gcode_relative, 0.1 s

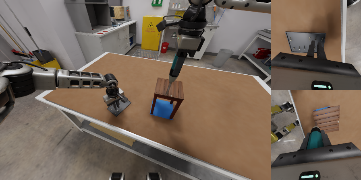R 427 -156 345, 0 0 -100, 96 -27 0, 34. L 464 121 48, 0 0 -100, -64 77 0, 10. Base. Head 0 44. Camera 122 0 530, 72 0 -70, 0 -100 0

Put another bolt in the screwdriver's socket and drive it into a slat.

T1 G91 G1 X0.0 Y0.0 Z0.0 A0.0 B0.0 C0.0 S1.1
T2 G91 G1 X0.0 Y0.0 Z0.0 A0.0 B0.0 C0.0 S9.9
